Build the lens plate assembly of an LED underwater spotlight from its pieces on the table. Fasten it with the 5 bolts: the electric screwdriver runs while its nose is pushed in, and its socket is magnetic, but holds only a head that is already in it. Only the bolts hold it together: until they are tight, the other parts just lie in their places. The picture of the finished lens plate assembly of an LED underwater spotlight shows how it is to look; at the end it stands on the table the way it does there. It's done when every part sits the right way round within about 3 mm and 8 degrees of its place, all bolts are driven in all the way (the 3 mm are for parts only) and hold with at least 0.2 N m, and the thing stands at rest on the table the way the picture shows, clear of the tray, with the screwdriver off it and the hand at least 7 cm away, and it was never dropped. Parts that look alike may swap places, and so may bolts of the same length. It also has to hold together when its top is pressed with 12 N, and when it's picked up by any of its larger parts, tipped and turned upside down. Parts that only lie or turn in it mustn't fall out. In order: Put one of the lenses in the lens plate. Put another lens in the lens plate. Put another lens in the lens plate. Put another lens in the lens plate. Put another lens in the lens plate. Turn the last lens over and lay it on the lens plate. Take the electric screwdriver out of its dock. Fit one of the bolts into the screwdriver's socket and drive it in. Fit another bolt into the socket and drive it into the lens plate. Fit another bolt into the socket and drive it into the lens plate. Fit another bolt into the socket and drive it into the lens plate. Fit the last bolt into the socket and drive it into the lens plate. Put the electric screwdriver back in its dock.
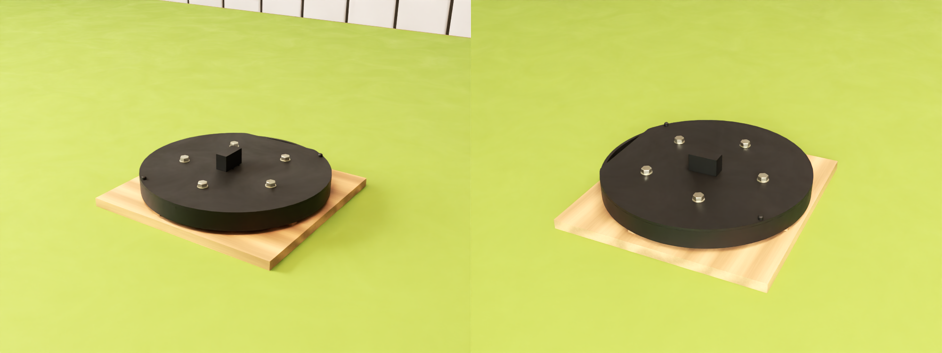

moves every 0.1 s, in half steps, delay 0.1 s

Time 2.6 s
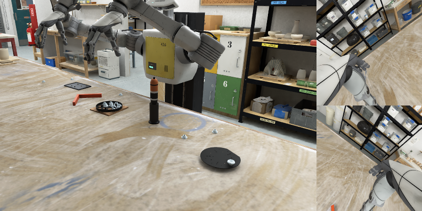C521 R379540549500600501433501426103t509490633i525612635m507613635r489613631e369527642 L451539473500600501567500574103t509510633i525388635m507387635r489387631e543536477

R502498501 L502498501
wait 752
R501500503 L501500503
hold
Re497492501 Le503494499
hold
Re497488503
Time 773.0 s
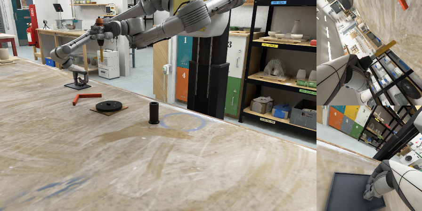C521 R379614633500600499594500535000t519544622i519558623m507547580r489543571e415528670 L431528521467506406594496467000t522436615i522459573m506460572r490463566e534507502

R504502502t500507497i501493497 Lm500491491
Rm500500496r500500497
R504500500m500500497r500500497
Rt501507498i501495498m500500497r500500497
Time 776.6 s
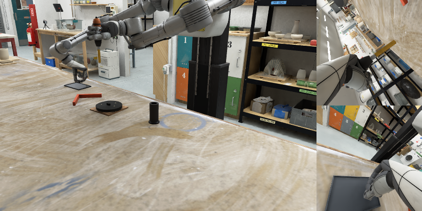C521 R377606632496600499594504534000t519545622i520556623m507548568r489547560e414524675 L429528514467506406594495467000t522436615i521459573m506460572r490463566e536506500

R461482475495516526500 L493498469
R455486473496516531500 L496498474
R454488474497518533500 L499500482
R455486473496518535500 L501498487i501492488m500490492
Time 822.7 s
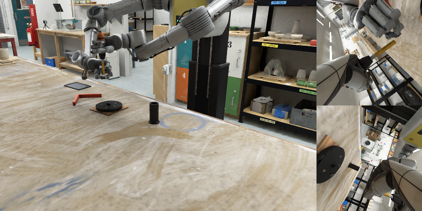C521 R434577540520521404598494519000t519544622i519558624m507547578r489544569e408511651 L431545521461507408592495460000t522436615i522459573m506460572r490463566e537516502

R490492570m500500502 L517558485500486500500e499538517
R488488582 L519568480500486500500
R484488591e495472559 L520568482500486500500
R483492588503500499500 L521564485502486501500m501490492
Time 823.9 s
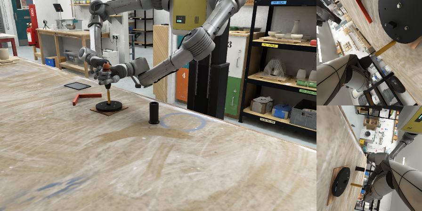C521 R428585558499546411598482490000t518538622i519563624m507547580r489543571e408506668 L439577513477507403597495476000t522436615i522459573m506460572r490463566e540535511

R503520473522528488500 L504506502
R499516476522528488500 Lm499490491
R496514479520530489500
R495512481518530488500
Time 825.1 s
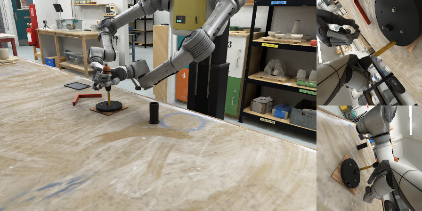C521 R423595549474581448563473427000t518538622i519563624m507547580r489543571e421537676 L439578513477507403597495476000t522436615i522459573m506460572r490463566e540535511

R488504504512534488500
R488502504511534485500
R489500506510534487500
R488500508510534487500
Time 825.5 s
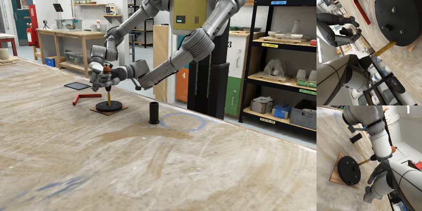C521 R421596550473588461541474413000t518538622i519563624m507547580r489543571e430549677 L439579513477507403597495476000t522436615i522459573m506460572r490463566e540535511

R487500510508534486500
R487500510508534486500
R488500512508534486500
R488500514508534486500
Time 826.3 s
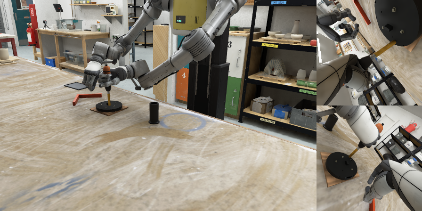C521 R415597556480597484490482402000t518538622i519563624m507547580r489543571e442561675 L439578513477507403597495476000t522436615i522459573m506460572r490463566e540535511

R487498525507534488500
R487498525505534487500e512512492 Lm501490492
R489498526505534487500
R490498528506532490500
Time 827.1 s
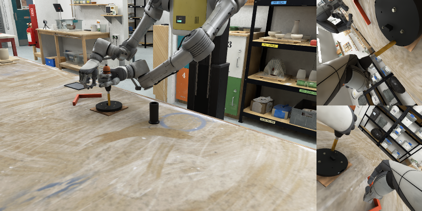C521 R410597568494600497446494416000t518538622i519563624m507547580r489543571e449567674 L439578513477507403597495476000t522436615i522459573m506460572r490463566e540535511

R497500518504518495500
R498498516504516495500
R498496514502514496500 Lm499490492
R500496511502512496500
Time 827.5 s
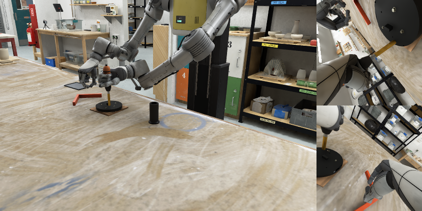C521 R409598571498600500435499424000t518538622i519563624m507547580r489543571e451568674 L439578513477507403597495476000t522436615i522459573m506460572r490463566e540535511

R501498509503508499500
R502498505503504499500
R503498503501502498500
hold
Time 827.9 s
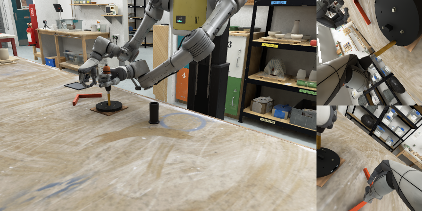C521 R409598573500600501431501427000t518538622i519563624m507547580r489543571e451568673 L439578513477507403597495476000t522436615i522459573m506460572r490463566e540535511

hold
hold
hold
hold
hold
Lm500490492
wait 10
Lm501491491
hold
hold
hold
Lm500490492
hold
hold
hold
hold
Lm499490492
hold
hold
hold
Lr499492493
hold
hold
hold
hold
hold
hold
Lm500491491
hold
hold
hold
hold
L502500501
L502506501m501490492
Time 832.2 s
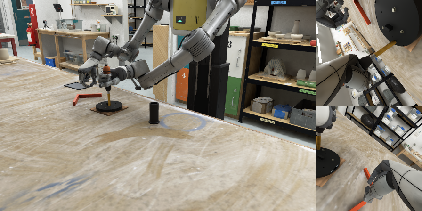C521 R409598573500600501431501427000t518538622i519563624m507547580r489543571e451568673 L439578513477507403597495476000t522436615i522459573m506460572r490463566e540535511

L503512499
L495510496
L490506494
L486502492m500490492
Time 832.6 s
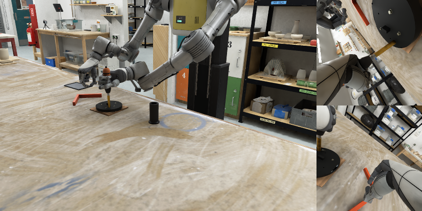C521 R409598573500600501431501427000t518538622i519563624m507547580r489543571e451568673 L438581512477507403597495476000t522436615i522459573m506460572r490463566e539536512

L483500493
L482498492
L482496492
L480496492
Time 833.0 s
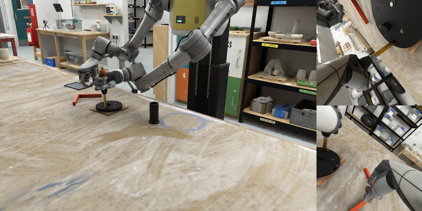C521 R409598573500600501431501427000t518538622i519563624m507547580r489543571e451568673 L434582511477507403597495476000t522436615i522459573m506460572r490463566e537536514

L480496492m499490492e480492511
L479494493
L483492493502500501500
L493486495
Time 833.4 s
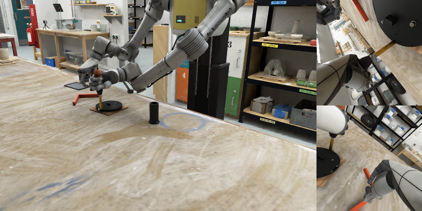C521 R409598573500600501431501427000t518538622i519563624m507547580r489543571e451568673 L429581509477507403597495477000t522436615i522459573m506460572r490463566e534535516

L500478500
L504474502
L506474500
L504472500500500500500
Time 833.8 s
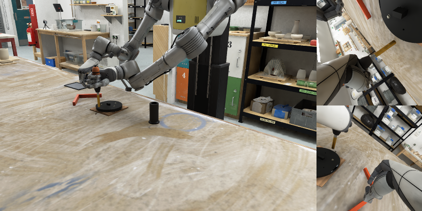C521 R409598573500600501431501427000t518538622i519563624m507547580r489543571e451568673 L428578509477507403597495477000t522436615i522459573m506460572r490463566e534533514

L504472502
L504472502
L504474502
L504478500m500491491e494486493
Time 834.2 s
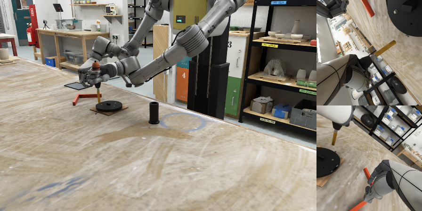C521 R409598573500600501431501427000t518538622i519563624m507547580r489543571e451568673 L428572509477507403597495476000t522436615i522459573m506460572r490463566e534530512

L502482501
hold
L502494501i500491488
hold
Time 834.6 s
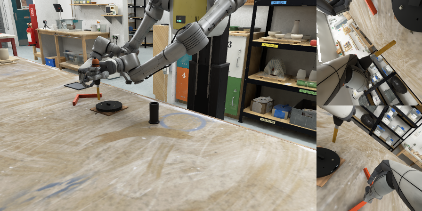C521 R409598573500600501431501427000t518538622i519563624m507547580r489543571e451568673 L428570509477507403597495477000t522436615i521459573m506460572r490463566e534529512

hold
Lm501490492
hold
hold
hold
Lm500490492
hold
Li501492488r500491494
hold
hold
hold
Lr499492493
Lm499491492
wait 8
Lm500491491
hold
hold
Lr499492493
hold
hold
hold
Lm501490492
hold
hold
hold
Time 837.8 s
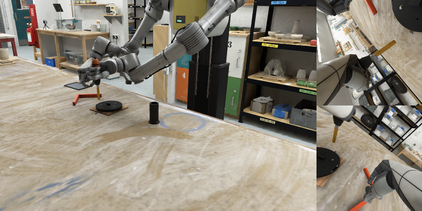C521 R409598573500600501431501427000t518538622i519563624m507547580r489543571e451568673 L428570509477507403597495477000t522436615i522459573m506460572r490463566e534529512

hold
Lm500490492
Lr500492492
hold
hold
Lm499490492
Lr499492493
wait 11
Lm500491491
hold
hold
hold
hold
hold
hold
Lm501490492
hold
Lr499492494
Lm500490492
hold
hold
hold
hold
Lr499492493
hold
Lm499490492
hold
hold
hold
hold
hold
hold
hold
Lr500492493
Lm500490492
hold
hold
hold
hold
hold
hold
Lm501491491
hold
hold
Lr499492493
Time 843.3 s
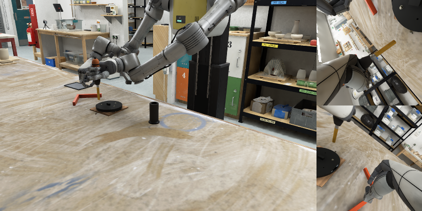C521 R409598573500600501431501427000t518538622i519563624m507547580r489543571e451568673 L428570509477507403597495477000t522436615i522459573m506460572r490463566e534529512

hold
Lm500490492
hold
hold
hold
Lm499490492
hold
hold
hold
hold
hold
hold
hold
hold
hold
hold
hold
Lm500491491
hold
hold
hold
hold
hold
Lm501490492
hold
hold
hold
Lm500490492
hold
hold
hold
hold
Lm499490492
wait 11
Lm500490491
hold
hold
hold
hold
hold
Lm501490492
hold
hold
hold
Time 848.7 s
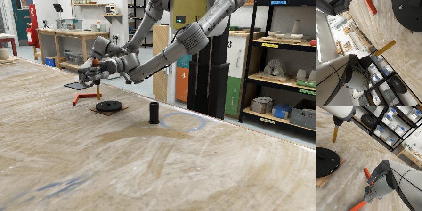C521 R409598573500600501431501427000t518538622i519563624m507547580r489543571e451568673 L428570509477507403597495477000t522436615i522459573m506460572r490463566e534529512

hold
Lm500490492r499492493
hold
hold
hold
Lm499490492
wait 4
L502500501
L500504500
L496512498
L493518497
L490524498502498501500
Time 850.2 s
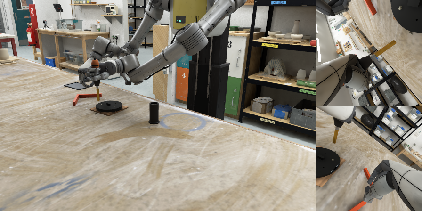C521 R409598573500600501431501427000t518538622i519563624m507547580r489543571e451568673 L427572508477507403597495477000t522436615i522459573m506460572r490463566e533530513

L487530499
L489532500m500491491
L494532500502500501500
L498528499
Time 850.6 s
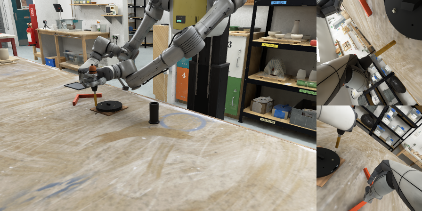C521 R409598573500600501431501427000t518538622i519563624m507547580r489543571e451568673 L424579508478507403597495478000t522436615i522459573m506460572r490463566e531535519

L502524501
L504520502
L504516500m501490492e494504508
L504512500
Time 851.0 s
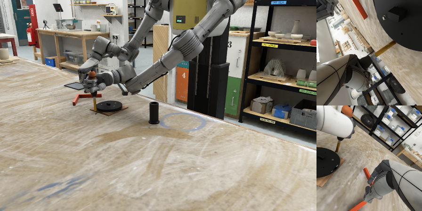C521 R409598573500600501431501427000t518538622i519563624m507547580r489543571e451568673 L424585508478507403597495478000t522436615i522459573m506460572r490463566e530537521

L503506499
L503502497
L504498491
L507498483m500490492
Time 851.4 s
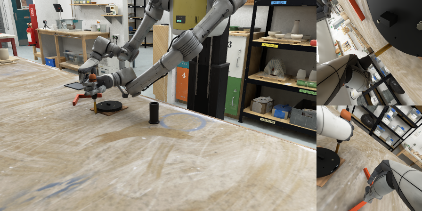C521 R409598573500600501431501427000t518538622i519563624m507547580r489543571e451568673 L424586507478507403597495478000t522436615i522459573m506460572r490463566e530537521

L508496475
L510496472
L510496472
L509494473r500492493
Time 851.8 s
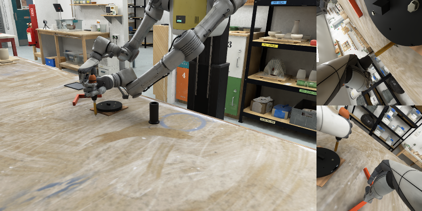C521 R409598573500600501431501427000t518538622i519563624m507547580r489543571e451568673 L425587502478507403597495478000t522436615i522459573m506460572r490463566e532536519

L507488477m499490492
L504478484
L502468494
L502464501e497480486
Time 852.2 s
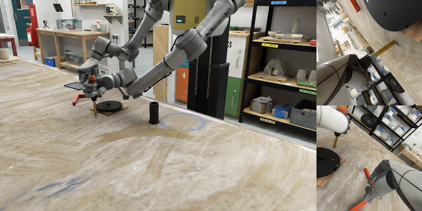C521 R409598573500600501431501427000t518538622i519563624m507547580r489543571e451568673 L426584498478507403597495478000t522436615i522459573m506460572r490463566e534534516

L504464502
L504466502r499492493
L503468503
L503470503
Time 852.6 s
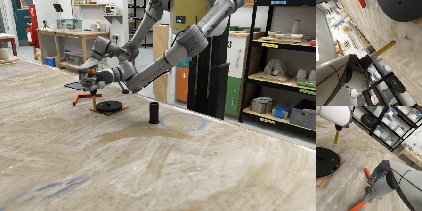C521 R409598573500600501431501427000t518538622i519563624m507547580r489543571e451568673 L426577498478507403597495478000t522436615i522459573m506460572r490463566e534530512

L502468501
L502470501
L504474502
L504480502m500491491e495488496
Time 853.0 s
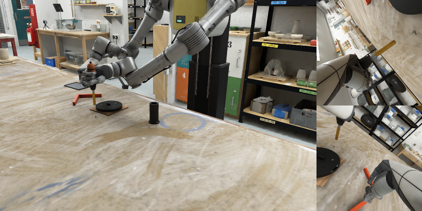C521 R409598573500600501431501427000t518538622i519563624m507547580r489543571e451568673 L426572499478507403597495478000t522436615i522459573m506460572r490463566e535528510

L504484502
L504490500
L504494500
L503496499
